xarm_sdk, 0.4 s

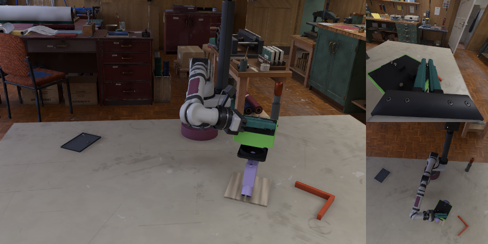R 523 101 273, -10 97 -21, 99 10 -1, 6. Camera 1390 -289 674, -91 14 -40, 14 99 3
arm.set_servo_cartesian([523.2, 100.7, 272.6, -178.6, -77.9, 94.4])
arm.set_gripper_position(65)

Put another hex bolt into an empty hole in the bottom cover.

arm.set_servo_cartesian([523.4, 101.0, 263.7, -178.6, -77.9, 94.3])
arm.set_gripper_position(0)
